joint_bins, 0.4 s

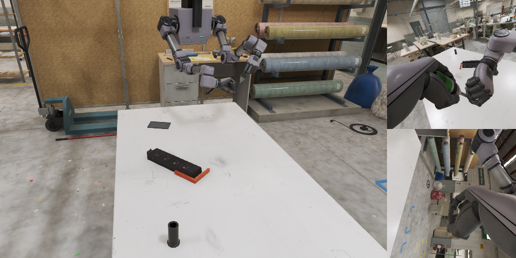R joints 43 -4 58 71 -88 -138, 646 2 273, 55 66 -51, -65 72 24, 0, tips 15 40 108, 21 50 110, 5 45 64, -12 43 56, -28 40 51. L joints 45 -10 81 31 -92 -11, 647 47 380, -11 -41 -90, -82 55 -15, 28, tips 14 -25 124, 22 -67 125, 5 -67 125, -12 -43 56, -28 -40 51. Torso joints 563. Base. Camera 1965 -1000 831, -79 42 -45, 46 89 2

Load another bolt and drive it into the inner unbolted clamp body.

128 128 128 128 128 128 1 128 129 128 128 128 128 128 128 129 128 128 129 128 127 129 131 134 120 149 127 101 33 128 128 128 128 128 128 128 128 128 128 128 128 128 128 128 128 128 128 128
